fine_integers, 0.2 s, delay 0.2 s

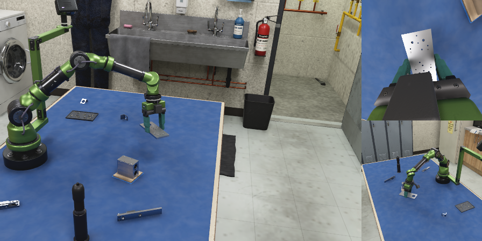R 501 217 109, 11 -14 -98, -74 -67 2, 64. Camera 770 -1210 832, -10 90 -42, 99 14 6
50106,21691,10865,27887,-12309,2341,6427

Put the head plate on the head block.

45485,13020,12593,24169,-18161,2128,5429
